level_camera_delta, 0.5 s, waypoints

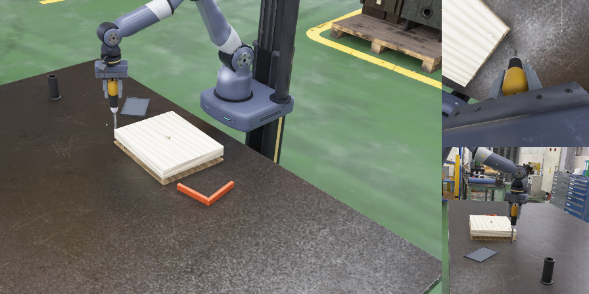R -336 899 1738, 1 100 0, -99 1 -14, 36. Base. Camera 1062, 3 54 84, 100 -5 0

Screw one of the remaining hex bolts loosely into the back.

R500500499501598500464
